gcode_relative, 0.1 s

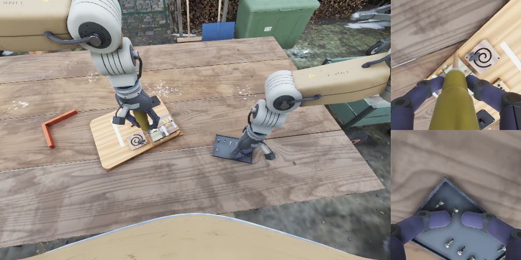R 350 -175 7, -3 6 -100, -45 89 7, 12, tips 0 -15 130, 0 14 131. L 388 160 147, 0 2 -100, 18 98 2, 22, tips 0 19 146, 0 -20 146. Base. Head 0 57. Camera 94 0 576, 54 0 -84, 0 -100 0

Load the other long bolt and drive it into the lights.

T1 G91 G1 X-0.4 Y-0.1 Z-1.9 A0.0 B0.0 C0.0 S12.5
T2 G91 G1 X0.0 Y0.0 Z0.0 A0.0 B0.0 C0.0 S6.9
